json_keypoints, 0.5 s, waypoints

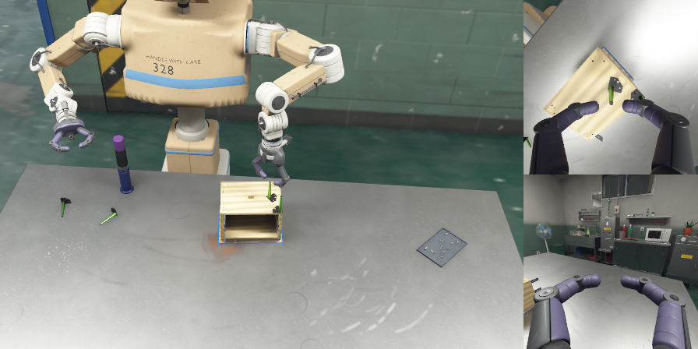R 418 -279 312, 90 43 0, 43 -90 -1, 26, tips 0 -21 130, 0 21 131. L 394 304 206, -1 0 -100, 60 80 0, 30, tips 0 23 130, 0 -23 131. Base. Camera 1726 316 1416, -75 -2 -66, -5 100 3
{"right": {"points": [309.9, -330.2, 311.8, 408.5, -257.9, 311.8, 428.2, -299.4, 311.4], "thumb": [0.0, -21.4, 129.8], "index": [0.0, 21.1, 130.7]}, "left": {"points": [394.5, 303.8, 326.0, 408.8, 324.2, 206.0, 378.8, 284.0, 206.1], "thumb": [0.0, 23.5, 130.1], "index": [0.0, -23.3, 130.9]}, "base": [0.0, 0.0, 0.000]}

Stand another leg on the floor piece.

{"right": {"points": [309.9, -329.9, 312.5, 408.4, -257.7, 312.5, 428.0, -299.0, 312.3], "index": [0.0, 20.2, 130.5]}, "left": {"points": [394.5, 303.8, 280.5, 409.7, 323.4, 160.5, 379.6, 283.1, 160.6], "thumb": [0.0, 23.6, 130.1], "index": [0.0, -23.4, 130.8]}, "base": [0.0, -0.1, 0.000]}
